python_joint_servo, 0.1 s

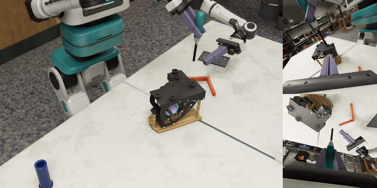R joints 114 -10 -91 80 -108 74 -106, 513 200 336, 65 26 -72, -37 93 0, 29. L joints 65 50 -69 46 148 -98 59, 514 270 173, -10 -95 -30, -94 18 -28, 2. Torso joints 332. Base. Camera 1258 -737 971, -59 51 -63, 64 77 2
right.servo_j([1.991, -0.180, -1.587, 1.389, -1.885, 1.294, -1.845])
right.gripper.move(0.029)
left.servo_j([1.131, 0.866, -1.212, 0.795, 2.589, -1.703, 1.038])
left.gripper.move(0.002)
torso.move(0.332)
base.move(0.000, 0.000, 0.000)

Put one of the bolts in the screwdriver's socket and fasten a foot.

right.servo_j([1.997, -0.173, -1.583, 1.398, -1.888, 1.293, -1.845])
right.gripper.move(0.000)
left.servo_j([1.035, 0.867, -1.089, 0.871, 2.595, -1.654, 1.216])
left.gripper.move(0.000)
torso.move(0.329)
